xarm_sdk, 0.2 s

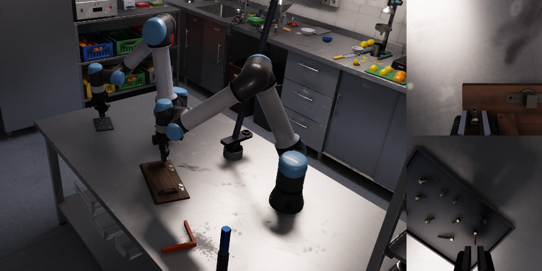R 387 -697 808, -8 -3 -100, 37 -93 0, 7. L 335 -135 801, -1 1 -100, 31 95 0, 13. Camera 1267 1269 1892, -56 -67 -50, -79 62 5
right.set_servo_cartesian([386.9, -696.8, 808.2, -179.7, 5.0, 22.0])
right.set_gripper_position(72)
left.set_servo_cartesian([335.3, -134.7, 800.9, 179.8, -0.4, 162.2])
left.set_gripper_position(132)

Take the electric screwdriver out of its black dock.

right.set_servo_cartesian([387.0, -696.8, 808.2, -179.7, 5.0, 22.0])
right.set_gripper_position(86)
left.set_gripper_position(221)
